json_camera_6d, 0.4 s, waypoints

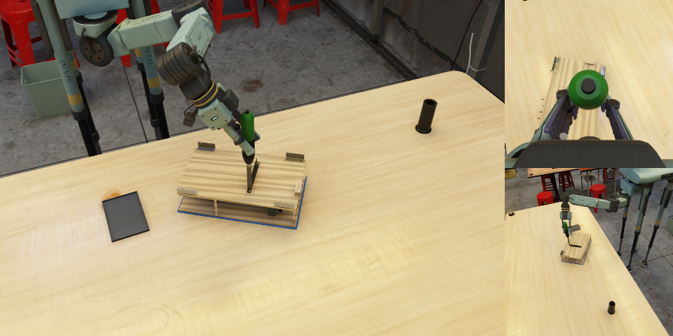R -10 -59 1127, 57 61 55, -3 68 -73, 30. Base. Camera 1713, -3 -73 -68
{"arm": {"position": [-0.010, -0.059, 1.127], "rotation": [0.824, -0.394, -0.408, -0.034, 0.684, -0.729], "gripper": 0.030}, "base": [0.000, 0.000, 0.000]}

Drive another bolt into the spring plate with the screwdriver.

{"arm": {"position": [-0.010, -0.064, 1.122], "rotation": [0.807, -0.300, -0.509, -0.198, 0.674, -0.712], "gripper": 0.001}, "base": [0.000, 0.000, 0.000]}
